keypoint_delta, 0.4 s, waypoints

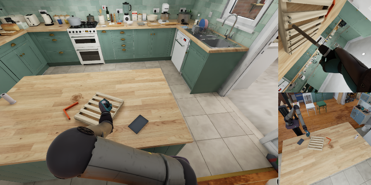R -201 599 508, 39 9 92, -92 12 38, 0, tips 35 64 102, 20 38 67, 6 37 67, -9 33 62, -22 32 59. Base. Camera 807, 0 71 71, 100 0 0

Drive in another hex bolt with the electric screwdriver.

R498502502500501500500501500t500501500i501508489m500510493r499510491l500510488 B500500500
